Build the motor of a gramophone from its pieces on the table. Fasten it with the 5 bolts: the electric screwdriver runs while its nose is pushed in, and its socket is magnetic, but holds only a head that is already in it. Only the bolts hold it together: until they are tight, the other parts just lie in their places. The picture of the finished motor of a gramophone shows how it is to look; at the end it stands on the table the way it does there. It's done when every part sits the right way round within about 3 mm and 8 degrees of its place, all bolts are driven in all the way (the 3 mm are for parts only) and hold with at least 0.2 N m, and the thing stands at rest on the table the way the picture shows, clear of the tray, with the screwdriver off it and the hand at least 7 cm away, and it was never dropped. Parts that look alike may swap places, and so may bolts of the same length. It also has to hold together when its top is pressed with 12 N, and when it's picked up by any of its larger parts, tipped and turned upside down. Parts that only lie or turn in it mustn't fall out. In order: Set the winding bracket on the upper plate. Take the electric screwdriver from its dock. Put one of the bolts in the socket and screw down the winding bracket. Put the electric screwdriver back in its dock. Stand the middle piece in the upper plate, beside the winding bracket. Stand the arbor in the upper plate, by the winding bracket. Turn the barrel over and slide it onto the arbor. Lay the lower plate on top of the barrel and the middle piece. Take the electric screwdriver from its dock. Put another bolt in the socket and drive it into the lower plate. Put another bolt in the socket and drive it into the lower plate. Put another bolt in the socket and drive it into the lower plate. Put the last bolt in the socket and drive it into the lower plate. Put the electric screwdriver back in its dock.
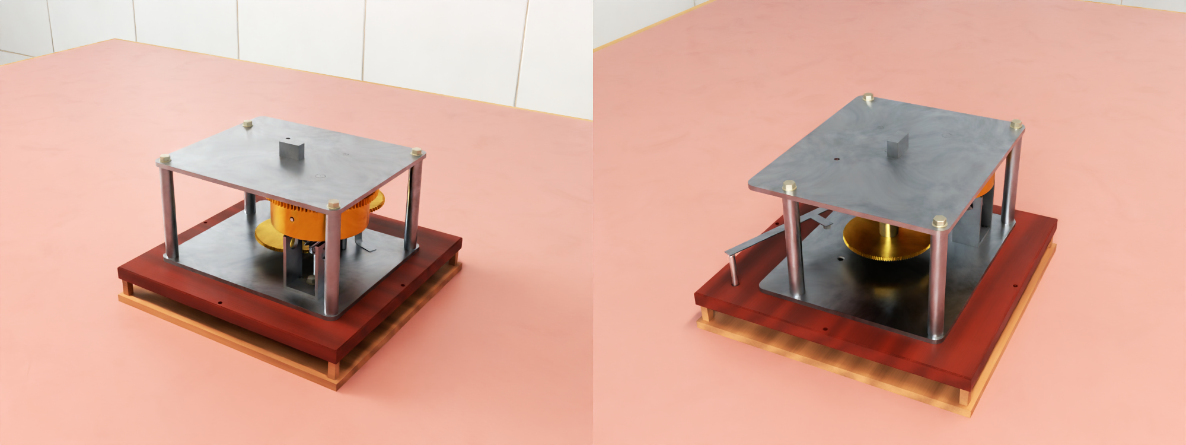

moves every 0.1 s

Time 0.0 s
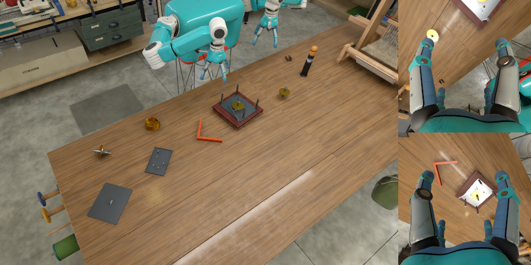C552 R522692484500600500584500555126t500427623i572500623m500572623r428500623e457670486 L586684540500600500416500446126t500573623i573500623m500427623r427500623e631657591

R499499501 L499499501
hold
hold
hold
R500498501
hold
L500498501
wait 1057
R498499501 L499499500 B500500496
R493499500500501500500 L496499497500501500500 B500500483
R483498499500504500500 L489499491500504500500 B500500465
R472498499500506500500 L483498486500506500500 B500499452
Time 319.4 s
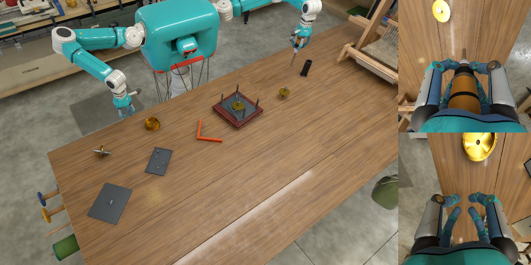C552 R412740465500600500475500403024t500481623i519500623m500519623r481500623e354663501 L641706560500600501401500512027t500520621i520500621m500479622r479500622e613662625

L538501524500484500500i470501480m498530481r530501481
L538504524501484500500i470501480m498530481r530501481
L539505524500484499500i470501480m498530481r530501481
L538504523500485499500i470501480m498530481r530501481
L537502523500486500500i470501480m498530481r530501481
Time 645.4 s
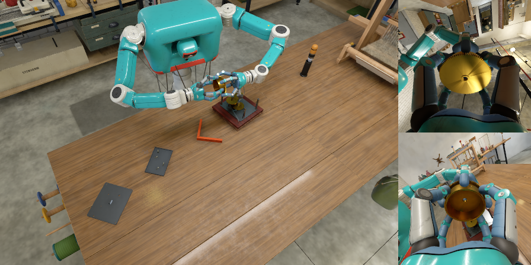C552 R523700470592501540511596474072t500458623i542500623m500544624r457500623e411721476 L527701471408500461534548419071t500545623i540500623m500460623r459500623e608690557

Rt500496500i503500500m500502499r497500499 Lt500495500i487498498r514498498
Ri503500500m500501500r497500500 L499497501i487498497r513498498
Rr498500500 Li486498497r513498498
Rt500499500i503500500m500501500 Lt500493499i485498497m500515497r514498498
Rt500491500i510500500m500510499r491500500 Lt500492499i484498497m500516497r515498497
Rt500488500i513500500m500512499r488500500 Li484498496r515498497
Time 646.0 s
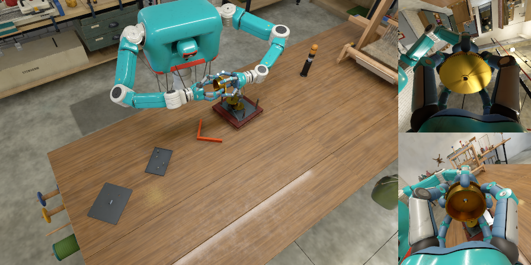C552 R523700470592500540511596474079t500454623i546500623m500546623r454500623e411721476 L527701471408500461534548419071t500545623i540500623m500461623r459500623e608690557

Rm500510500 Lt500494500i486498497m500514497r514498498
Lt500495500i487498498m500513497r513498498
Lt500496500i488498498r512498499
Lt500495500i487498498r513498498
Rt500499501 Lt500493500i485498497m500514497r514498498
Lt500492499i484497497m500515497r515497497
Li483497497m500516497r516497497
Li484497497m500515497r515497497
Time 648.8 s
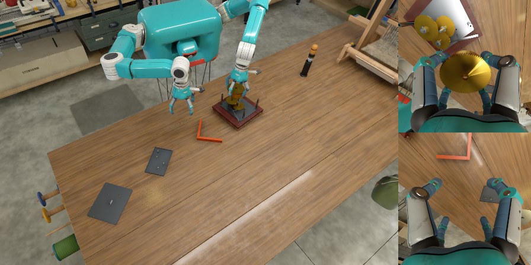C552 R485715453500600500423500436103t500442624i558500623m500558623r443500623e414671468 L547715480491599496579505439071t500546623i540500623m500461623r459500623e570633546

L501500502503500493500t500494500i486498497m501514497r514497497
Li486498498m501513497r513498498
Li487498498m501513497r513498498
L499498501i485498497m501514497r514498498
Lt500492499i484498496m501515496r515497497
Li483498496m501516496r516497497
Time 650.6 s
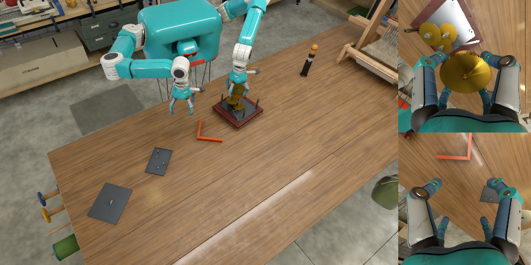C552 R485715453500600500424500436103t500442624i558500623m500558623r443500623e414671468 L548716480500600500579500439071t500546623i540500623m500461623r459500623e568634544

Lt500494500i486498497m501514497r514498498
Li487498498m501513497r513498498
Li486498497m501514497r514498498
Lt500492499i484498496m501515496r515498497
Li483498496m501516496r516498497
Li483498496m502516496r516498497
Li485498497m501515496r516498497
Li485498497m501515496r515498497
Lt500493500i486498498m501514497r514498498
Lt500494500i486498498m501514497r514498498
Li486498498m501513497r514498498
Li485498497m501514497r514498498
Lt500492500i484498497m502514497r515498498
Li483498496m502515496r516498497
Li483498496m502516496r516498497
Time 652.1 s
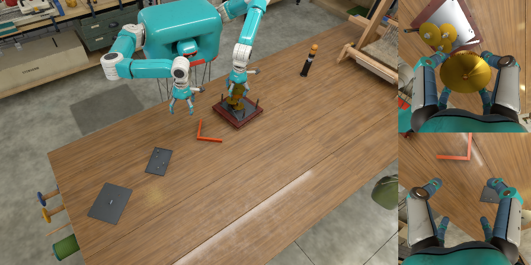C552 R485715453500600500424500436103t500442624i558500623m500558623r443500623e414671468 L548716480500600500579500439071t500546623i540500623m500461623r459500623e568634544

Lt500492499i483498496m502516496r516498497
Li484498496m502515496r516498497
Li484498496m502515496r516498497
Li484498497m502515497r516498497
Li485498497m502515497r515498497
Lt500493500i485498497m502514497r515498497
Li486498497m502514496r514498497
Lt500494500i486498498m502514497r514498498
Lt500493499i485498497m502514497r514498497
Lt500491499i483498496m502515496r516498497
Li482498496m502516496r517498497
Li483498496m502516496r516498496
Lt500492500i484498497m502515497r515498497
Lt500493500i485498497m502515497r515498497
Li486498497m502514497r514498498
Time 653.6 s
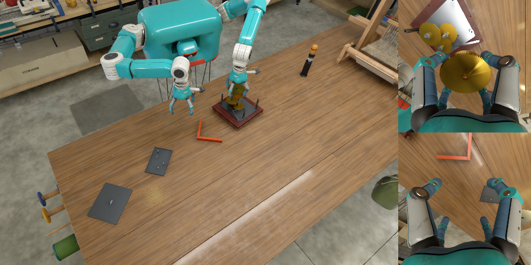C552 R485715453500600500424500436103t500442624i558500623m500558623r443500623e414671468 L548716480500600500579500439071t500546623i540500623m500461623r459500623e568634544

Li485498497m502514497r514498498
Lt500492499i484498496m502515496r515498497
Lt500491499i483498496m502516496r516498497
Li483498496m502516496r517498497
Lt500492499i484498497m502516496r516498497
Lt500493499i485498497m502515496r515498497
Li486498497m502514496r515498497
Li486498497m502514497r514498497
Lt500494500i486498497m502514497r514498497
Li485498497m502514497r514498498
Li485498497m502514497r514498498
Lt500492500i484498497m502515497r515498498
Lt500491499i483498496m502516496r517498496
Li483498496m502516496r517498496
Li483498496m502516496r517498496
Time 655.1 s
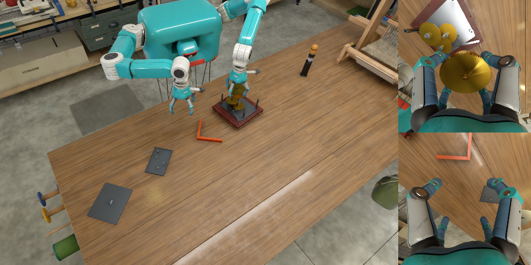C552 R485715453500600500424500436103t500442624i558500623m500558623r443500623e414671468 L548716480500600500579500439071t500546623i540500623m500461623r459500623e568634544

Li484498497m502515497r516498497
Lt500493500i485498497m502515497r515498498
Lt500494500i486498497m502514497r514498498
Li486498498m502513497r513498498
R497504500 L500498503500505500500i485498497m502514497r514498497
R493511497 L501499506500513500500t500492500i484498497m502515497r516498497
R491515495 L502501509500522500500t500491499i483498496m502516496r517498496
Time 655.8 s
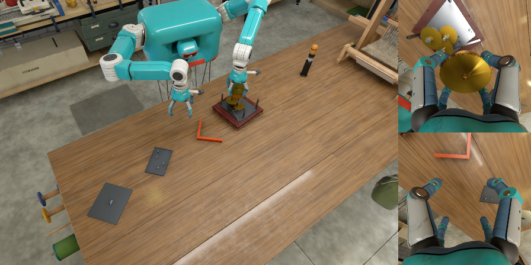C552 R483718452500600500424500435103t500442624i558500623m500558623r443500623e413672468 L549717482500600500570501428071t500546623i540500623m500461623r459500623e570634545

R492515495 L502502511499531500500i483498496m502516496r517498497
R495510497 L503503513499537499500i483498496m502516496r516498497
L503503513500539499500t500492499i484498497m502516496r516498497
R499499501 L503503513500540500500t500493500i485498497m502515497r515498497
L502503513500540500500i486498497m502514497r514498498
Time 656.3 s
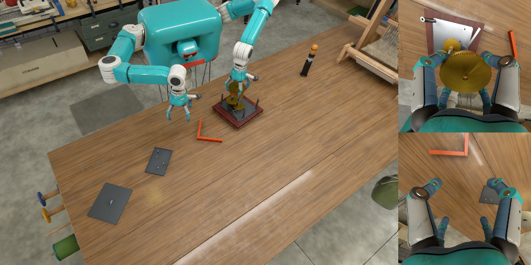C552 R481723450500600500424500436103t500442624i558500623m500558623r443500623e411675468 L551720488500600500505500400071t500546623i540500623m500461623r459500623e579637548

L502504513500540500500t500494500i486498497m502513497r513498498
L502504513500540500500i485499497m502514497r514498498
L503504513500539500500t500492499i484498496m502515496r516498497e513505506
L504504513500539499500t500491499i483498496m502516496r517498496
L504504514499540499500i483499496m502516496r517498496
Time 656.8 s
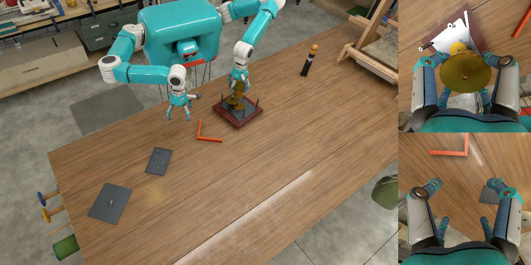C552 R481722450500600500424500436103t500442624i558500623m500558623r443500623e411674468 L552724495501600499434500425071t500546623i540500623m500461623r459500623e587640551

L504504515500540500500i484499496m502516496r517499496
L504504515500540500500t500492499i484499497m502515496r515499497
L503504514500540500500t500493499i485499497m502514496r514499497e511506507
L502504514500540499500i486499498m502514497r514499498
L502503514500540499500t500494500i486499497m502513497r514499498
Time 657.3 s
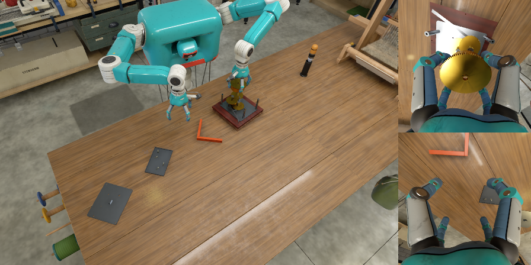C552 R481723450500600500424500436103t500442624i558500623m500558623r443500623e411675468 L554727503501600499400500492071t500546623i540500623m500461622r459500623e595644556

L503503514500539500500i485499497m502513497r514499498
L503503513500539500500i485499497m502513497r514499498e510506508
L502505512500540499500t500492500i484499497m502515497r515499497
L502506510500540499500t500490499i482499496m502516496r517499496
L502508507500539499500i482499496m502517496r518499496
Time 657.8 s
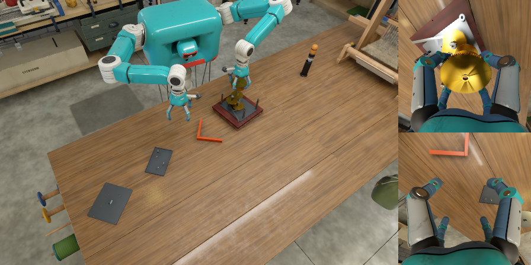C552 R481722450500600500424500436103t500442624i558500623m500558623r443500623e411675468 L556731508500600498422501563071t500546623i540500623m500461622r459500623e600649559

L502509503500537499500i482499496m502516496r517499496e504509499
L500508501500530499500t500492499i483499496m503516496r516499497
L499505501500520500500i485499497m502515497r515499498
L499501502500511500500t500493500i485499497m502514497r514499498
L499499502i486499497m502514497r514499498
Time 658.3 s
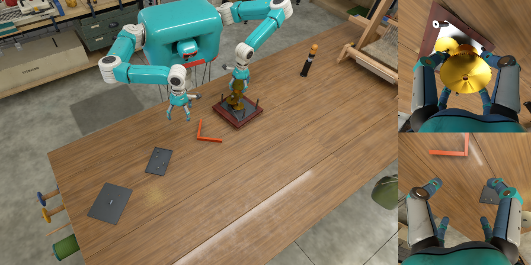C552 R481722450500600500424500436103t500442624i558500623m500558623r443500623e411675468 L557735509500600498454502589071t500546623i540500623m500461623r459500623e602653558

L499498501500501500500t500494500i486499497m502513497r514499498
Lt500493499i484499497m502514497r515499497
Lt500491499i482499496m503516496r517499496
Li482499496m503516496r517499496
Li483499496m503516496r516499496
Lt500492500i484499497m503515497r515499498
Lt500493500i485499497m503514497r514499498
